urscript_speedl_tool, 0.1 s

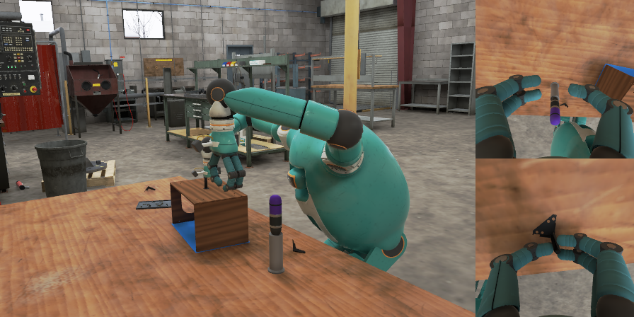R -131 544 1813, 0 100 0, -43 0 90, 4, tips 0 -10 128, 12 11 129, -12 11 129. L -41 288 1037, 0 100 1, -52 0 85, 37, tips 0 28 130, 12 -27 131, -12 -27 131. Base. Camera 1319, -1 20 98, 100 3 0

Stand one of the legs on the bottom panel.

speedl(in_tool([0.000, 0.000, 0.000, 0.00, 0.00, 0.00]), a=5) # right
rq_move(252) # right
set_thumb([0.000, 0.012, 0.001]) # right
set_index([0.000, -0.010, -0.005]) # right
set_middle([0.000, -0.014, 0.001]) # right
speedl(in_tool([0.000, 0.000, 0.000, 0.00, 0.00, 0.00]), a=5) # left
rq_move(179) # left
set_thumb([0.000, 0.000, 0.000]) # left
set_index([0.000, 0.000, 0.000]) # left
set_middle([0.000, 0.000, 0.000]) # left
set_base([0.000, 0.000, 0.00])
